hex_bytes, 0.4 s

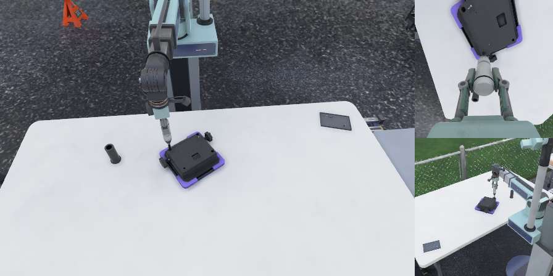R -163 719 606, 1 100 1, 24 1 -97, 34. Base. Camera 949, 0 79 61, 100 0 0

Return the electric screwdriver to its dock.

800800800800800800C15800800800
